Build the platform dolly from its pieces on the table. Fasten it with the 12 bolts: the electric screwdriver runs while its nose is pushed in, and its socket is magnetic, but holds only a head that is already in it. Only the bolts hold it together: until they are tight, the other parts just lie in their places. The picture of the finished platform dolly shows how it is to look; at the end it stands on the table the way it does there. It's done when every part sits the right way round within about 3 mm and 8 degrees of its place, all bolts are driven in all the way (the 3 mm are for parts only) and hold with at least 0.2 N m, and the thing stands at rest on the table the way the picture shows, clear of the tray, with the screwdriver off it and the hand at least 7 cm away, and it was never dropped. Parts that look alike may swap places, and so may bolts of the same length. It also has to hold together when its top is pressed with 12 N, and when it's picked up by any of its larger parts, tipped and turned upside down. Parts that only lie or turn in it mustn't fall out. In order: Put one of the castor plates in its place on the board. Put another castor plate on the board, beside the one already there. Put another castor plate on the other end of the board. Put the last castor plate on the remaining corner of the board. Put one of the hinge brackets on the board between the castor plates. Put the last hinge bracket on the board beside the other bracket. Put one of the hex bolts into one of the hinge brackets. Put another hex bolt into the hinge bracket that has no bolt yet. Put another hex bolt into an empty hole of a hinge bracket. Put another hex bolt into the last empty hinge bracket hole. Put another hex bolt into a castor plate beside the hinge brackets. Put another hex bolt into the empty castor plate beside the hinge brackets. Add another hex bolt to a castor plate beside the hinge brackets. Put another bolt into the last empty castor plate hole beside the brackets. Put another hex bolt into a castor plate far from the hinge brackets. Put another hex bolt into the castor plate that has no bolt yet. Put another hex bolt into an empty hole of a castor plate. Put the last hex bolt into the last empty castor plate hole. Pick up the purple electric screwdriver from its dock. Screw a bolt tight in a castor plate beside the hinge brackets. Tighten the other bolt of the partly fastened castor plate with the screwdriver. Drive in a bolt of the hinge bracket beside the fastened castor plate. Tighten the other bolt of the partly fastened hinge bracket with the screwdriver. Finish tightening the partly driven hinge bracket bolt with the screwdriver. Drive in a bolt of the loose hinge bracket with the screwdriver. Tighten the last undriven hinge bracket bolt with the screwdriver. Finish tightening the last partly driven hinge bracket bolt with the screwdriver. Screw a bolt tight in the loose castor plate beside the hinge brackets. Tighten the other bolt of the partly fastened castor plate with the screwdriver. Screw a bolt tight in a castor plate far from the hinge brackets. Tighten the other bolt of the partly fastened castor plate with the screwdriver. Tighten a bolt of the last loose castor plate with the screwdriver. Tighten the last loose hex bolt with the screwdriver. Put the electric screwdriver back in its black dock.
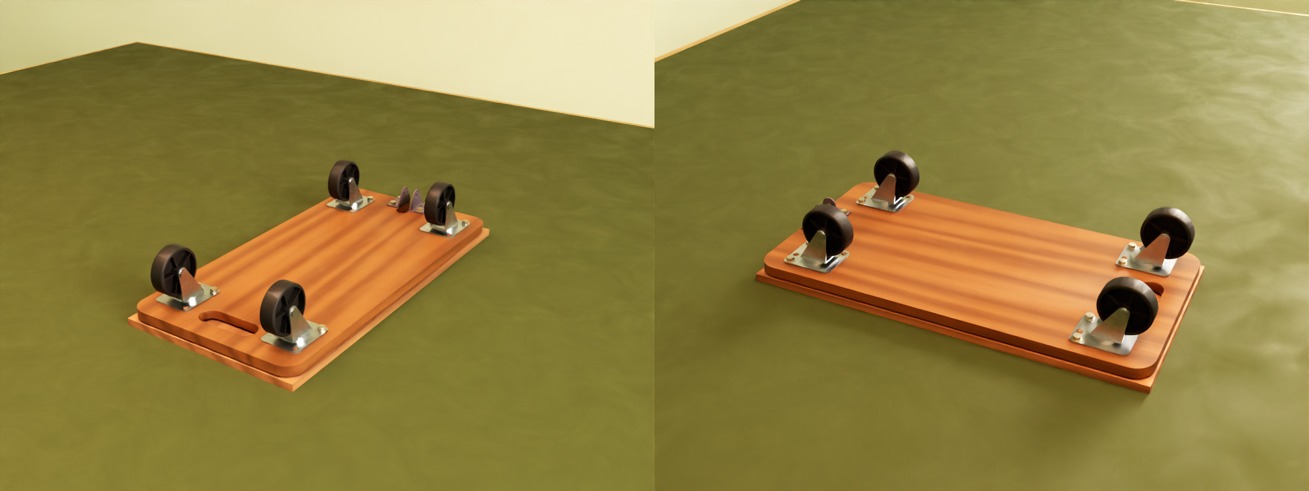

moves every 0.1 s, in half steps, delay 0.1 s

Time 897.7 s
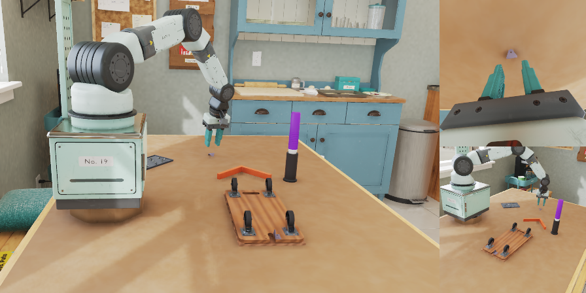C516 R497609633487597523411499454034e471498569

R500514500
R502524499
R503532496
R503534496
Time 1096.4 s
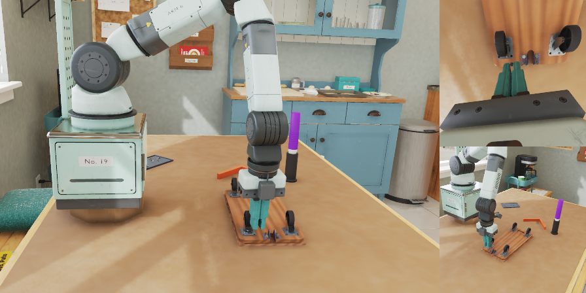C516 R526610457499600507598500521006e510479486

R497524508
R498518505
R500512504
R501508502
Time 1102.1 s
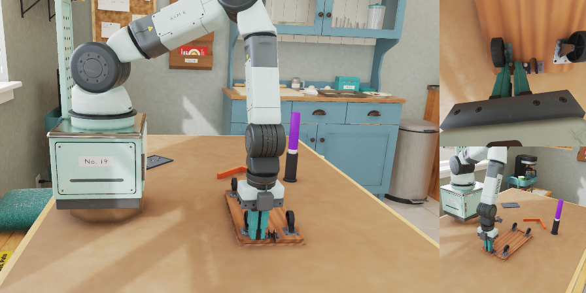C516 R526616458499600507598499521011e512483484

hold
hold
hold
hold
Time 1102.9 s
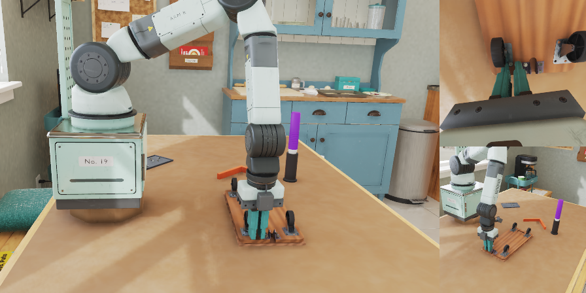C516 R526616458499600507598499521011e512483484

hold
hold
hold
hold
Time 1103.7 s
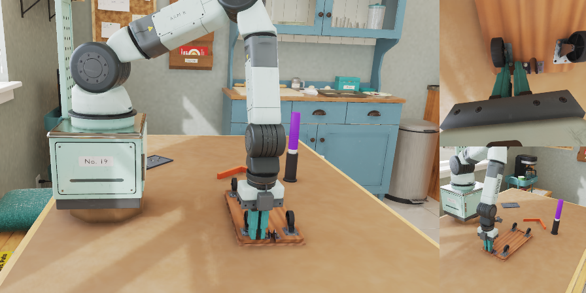C516 R526616458499600507598499521011e512483484

hold
hold
hold
hold
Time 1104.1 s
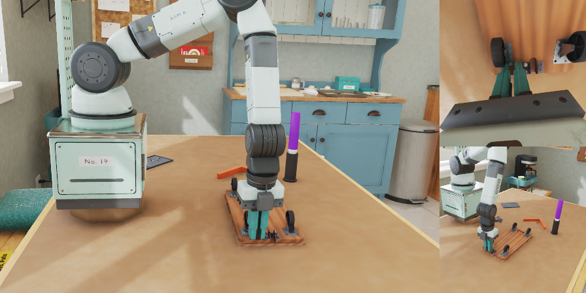C516 R526616458499600507598499521011e512483484

hold
hold
hold
hold
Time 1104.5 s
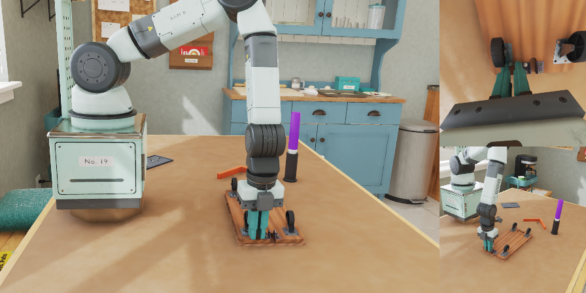C516 R526616458499600507598499521011e512483484

hold
hold
hold
hold
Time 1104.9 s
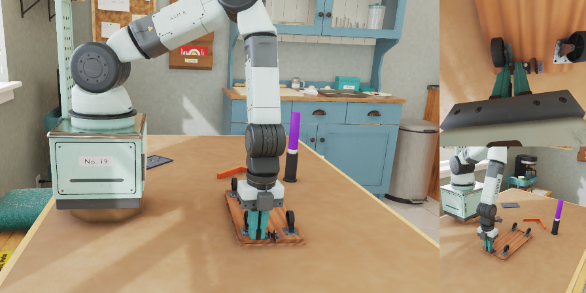C516 R526616458499600507598499521011e512483484

hold
hold
R499498498
R499492498
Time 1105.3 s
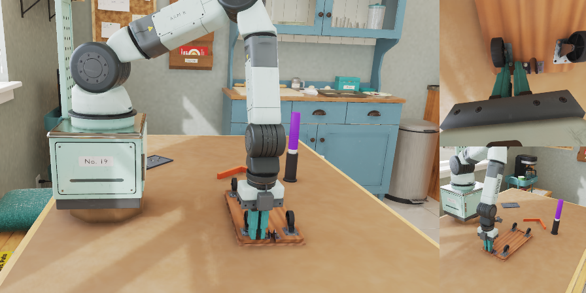C516 R526616458499600507598499521011e512483484

R501480497
R504460500498498501500
R507446510497496499500
R513440536495488498500
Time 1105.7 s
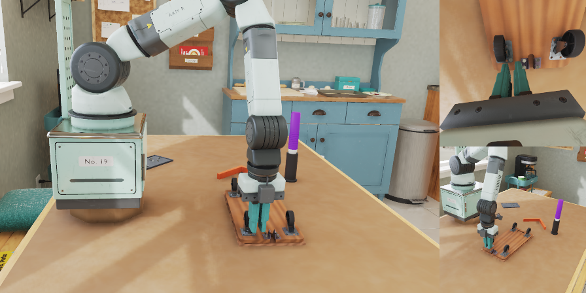C516 R527608458499600506597499522011e509477488

R519444562491480495500
R522454583488472494500
R517464592486470494500
R513472596486468494500
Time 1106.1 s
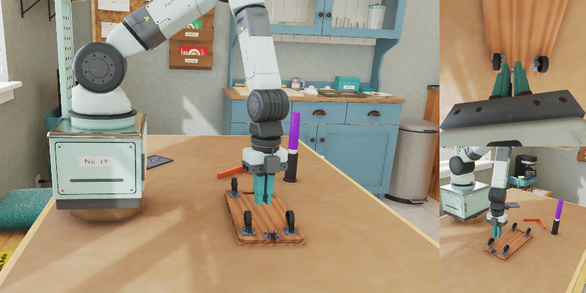C516 R531597477504600497591498542011e502468504

R507478599488468493500
R503482603487468491500
R500484602489468490500
R494486607489466490500
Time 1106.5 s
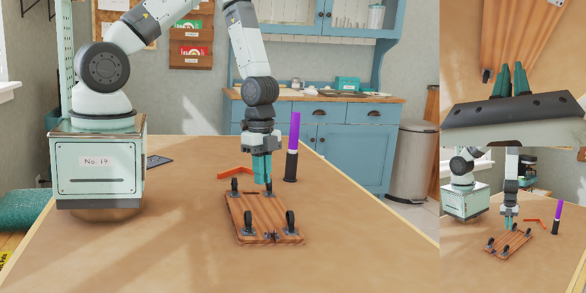C516 R532594496511599490579497561011e492464521

R486490604489466487500
R478494602489468487500
R475494601489468487500
R470494599491466486500
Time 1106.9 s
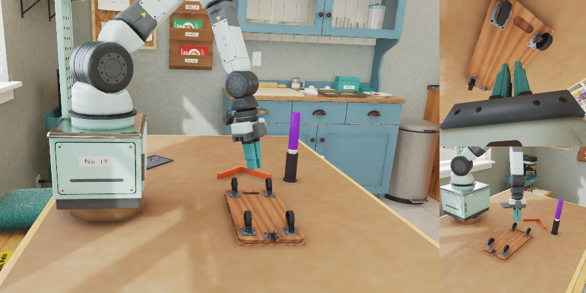C516 R528592518523596486562497578011e480462536

R464494600491466486500
R457496596491468486500
R454498593493468486500
R447500592495466485500
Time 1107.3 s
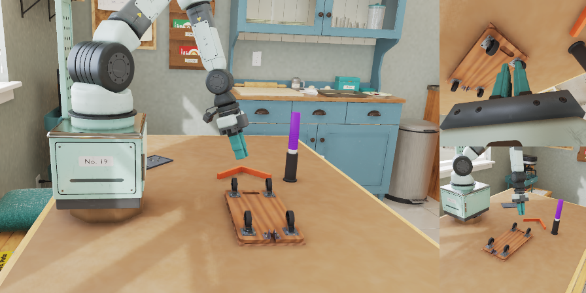C516 R517591541538592488538496593011e465462549

R440500591495466485500e430502538
R434498589495466485500
R433498586497466484500
R429504579497466484500
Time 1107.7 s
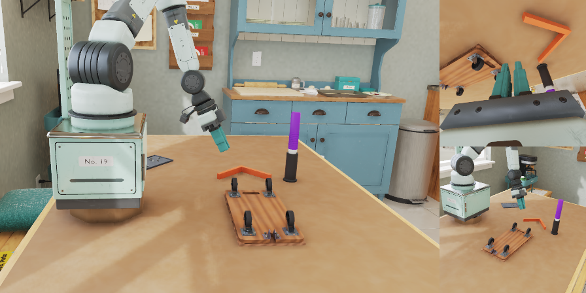C516 R503591559550586497513496599011e449463557

R422510573497466484500
R416512569499466485500
R416512565501466484500
R412514562501466484500
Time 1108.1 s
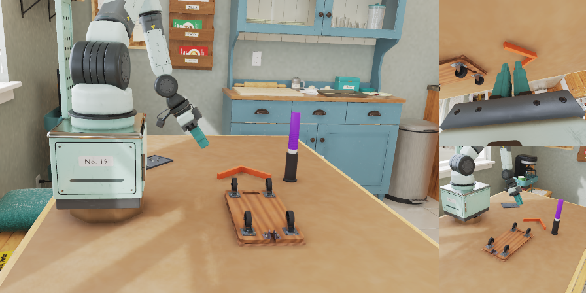C516 R486594574559580510487497599011e434467562

R409518555501466484500
R405520548503466483500
R403520542505466482500
R401520539506466484500e407542509
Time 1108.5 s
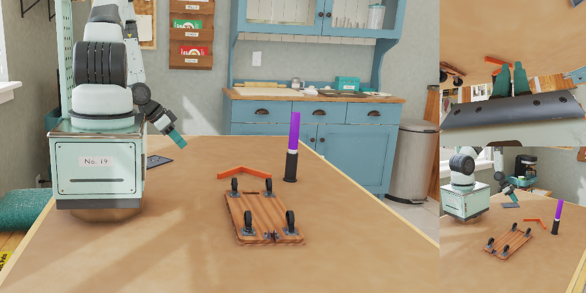C516 R468597582564573524466498594011e417474566

R401524534504466485500
R400534528506468484500e419556508
R412540520506472486500e449560514
R435540512505478491500
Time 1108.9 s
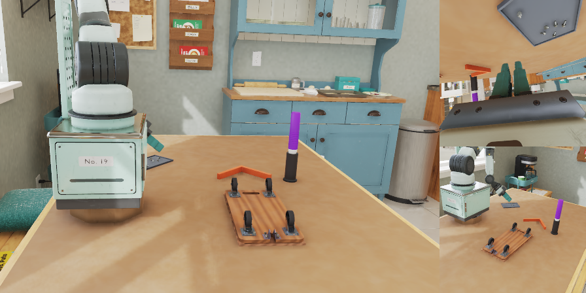C516 R448604588564564542446500584011e400485568

R459534507502486495500e485544514
R479520501
R494506501502498499500
hold
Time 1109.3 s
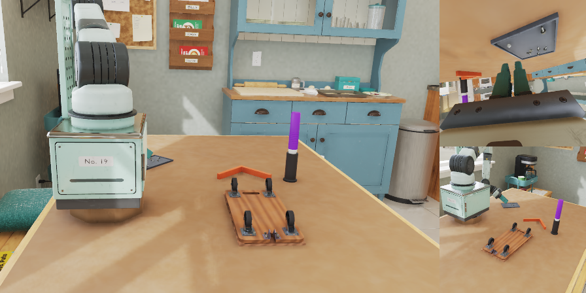C516 R442608589563562547440500580011e398491570

hold
hold
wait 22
R500504500
R500514500
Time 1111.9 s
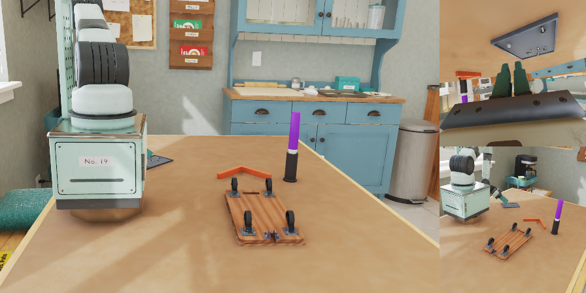C516 R442608589563562547440500580011e398491570

R500522500
R499526498
R499524498
R498518501
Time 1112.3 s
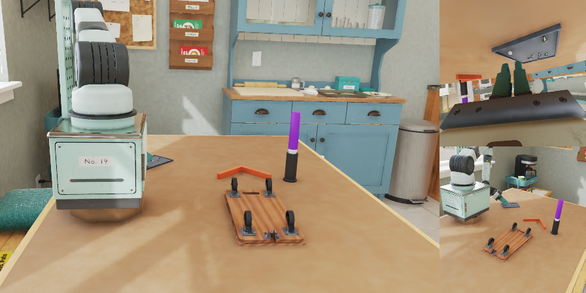C516 R442613589563562547440500580011e397497572

R500514500
R500508500
R500506500
R500504500
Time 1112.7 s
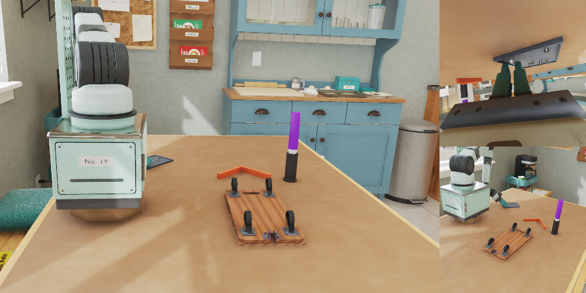C516 R442615589563562547440500580011e397499573

R500504500
hold
R500500500500500500489
hold
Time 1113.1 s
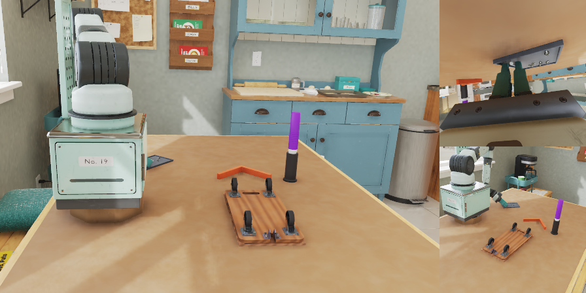C516 R442616589563562547440500580011e397499573

hold
hold
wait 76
R500492500
R504476498
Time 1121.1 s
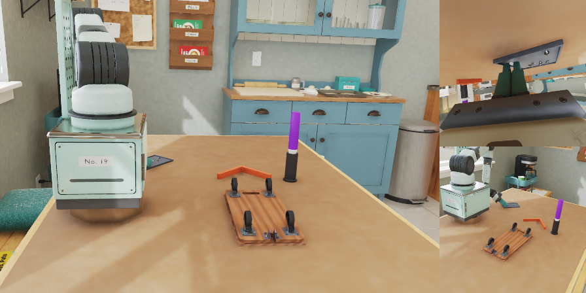C516 R442615589563562547440500580006e397499573

R515456495499506503500
R532436489499512507500
R554430478498520510500
R575438466497528512500
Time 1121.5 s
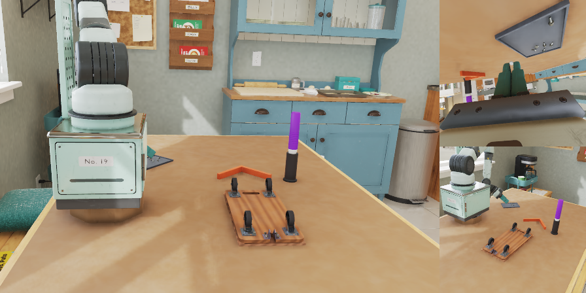C516 R449604586564565541447498585006e405484570

R583450456496532515500
R587454449497536517500
R585464446498538519500
R584472444500538518500
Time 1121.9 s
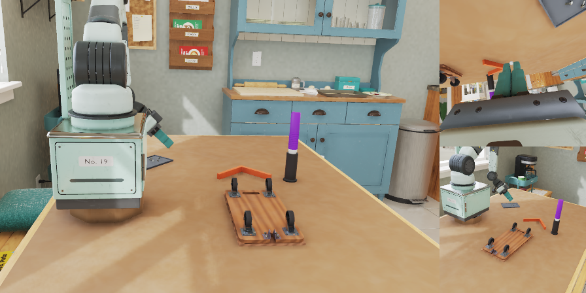C516 R469593574563575521474494596006e422469564

R589476440501540520500
R590480439501540520500
R590482434502542519500
R584482431504542518500
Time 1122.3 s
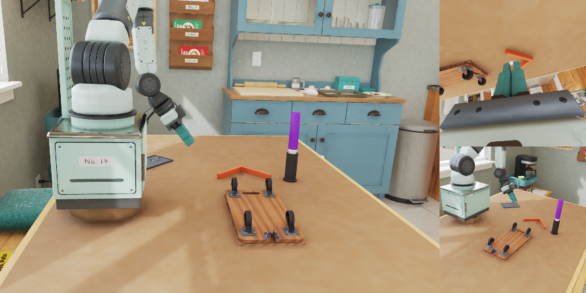C516 R488589561556583505505491599006e441460556

R576484428504542518500
R572488423505542520500
R572492419507542519500
R572494419506542517500
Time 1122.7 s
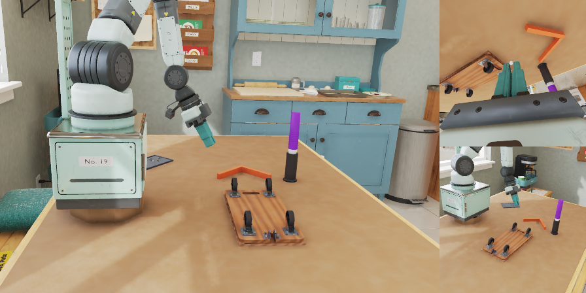C516 R503586545543590493536490593006e455455546

R571498417508542516500
R569498418508542516500
R563502414510542515500
R556504413510540515500
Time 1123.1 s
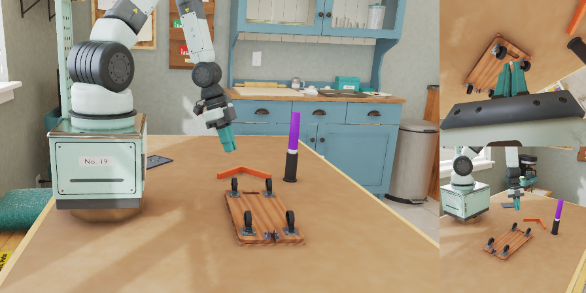C516 R516586529531594488560490579006e466456540

R554508410511538513500
R556508413511538513500
R555510411511538513500
R551512409512536512500
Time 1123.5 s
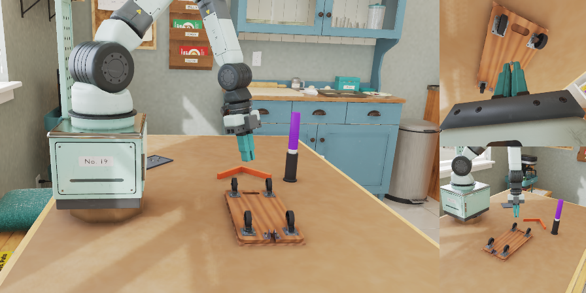C516 R527588511517598489581492558006e480460534

R546516407511534510500
R544520403511536508500
R538520404511534508500
R535520401512532507500
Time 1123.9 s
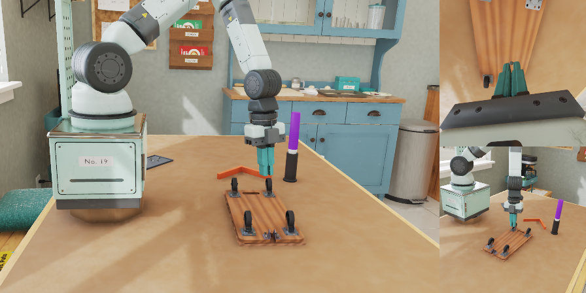C516 R537592490508600494594494535006e495467524

R528524402512530507500
R522530403511530508500
R518538407510530506500
R517546414511526504500e550558434
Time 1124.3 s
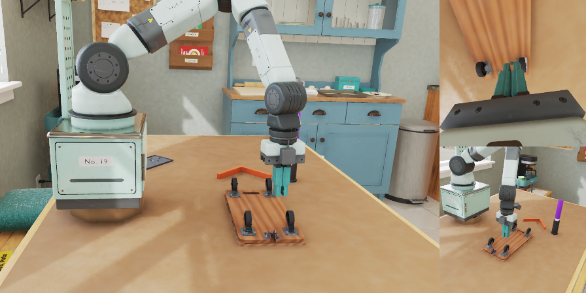C516 R542598470502600501599498512006e507477509

R514550431508522503500
R511550450505516502500
R506538471503510501500
R503520488
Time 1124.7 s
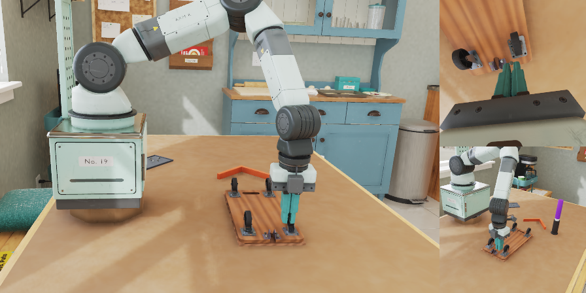C516 R544608458500600506600500500006e514488499

hold
R500500500
hold
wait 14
R501506502
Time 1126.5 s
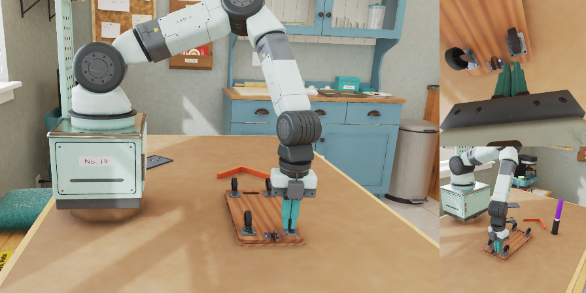C516 R544609458500600506600500500006e515488499

R503516505
R502522508
R501520506
R500516504
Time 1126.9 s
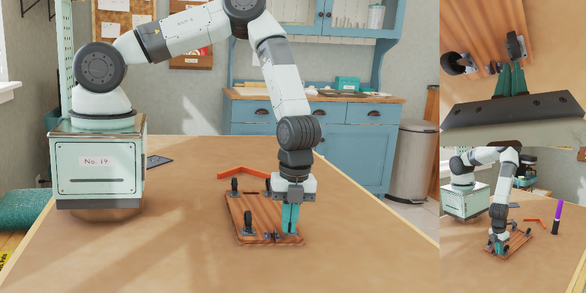C516 R545612459500600506600500500006e516491499

R502514504
R501510502
R500506500
R502504499
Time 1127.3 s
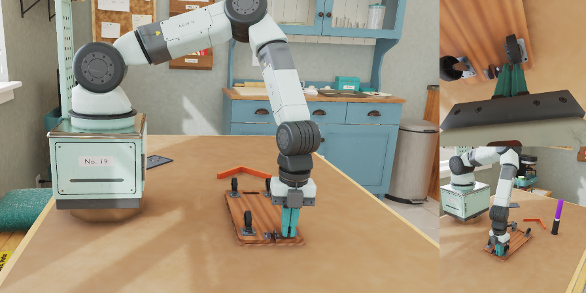C516 R545615460500600506600500500006e516492498

hold
hold
R501500497
hold
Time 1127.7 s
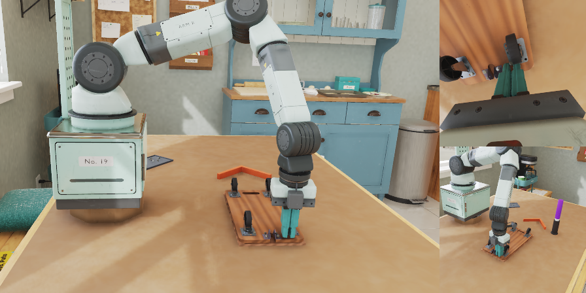C516 R545615459500600506600500500006e516493498

R500500500
R500500500500500500500
hold
R502502499
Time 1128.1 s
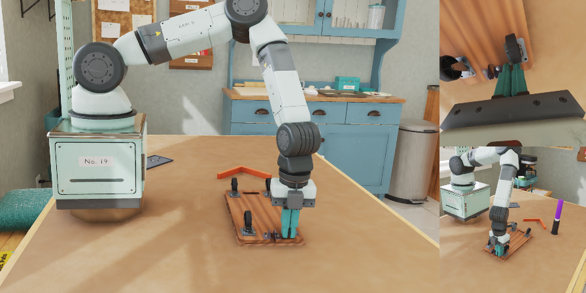C516 R545615459500600506600500500006e516493498

hold
R502502499
hold
hold
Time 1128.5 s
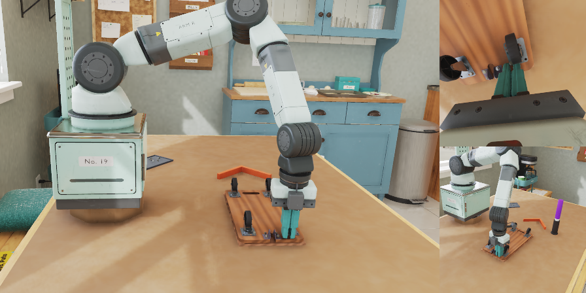C516 R545615459500600507600500500006e517493498

hold
hold
hold
hold
R502502499
